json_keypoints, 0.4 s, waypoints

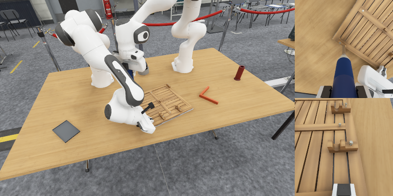R 590 -81 793, -15 76 -63, 98 21 1, 0. L 379 -147 1003, 0 0 -100, 64 77 0, 33. Camera 1155 -205 1467, -74 14 -65, 23 97 -5
{"right": {"points": [607.7, -172.7, 868.9, 579.8, -83.3, 793.3, 599.3, -79.1, 793.6]}, "left": {"points": [378.8, -146.9, 1122.6, 395.8, -126.7, 1002.6, 361.9, -167.3, 1002.6]}}

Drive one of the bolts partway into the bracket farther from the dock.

{"right": {"points": [605.2, -172.5, 861.4, 576.8, -83.4, 785.4, 596.5, -79.3, 785.5]}, "left": {"points": [379.1, -146.3, 1117.6, 385.6, -138.8, 997.6, 372.7, -154.2, 997.7]}}
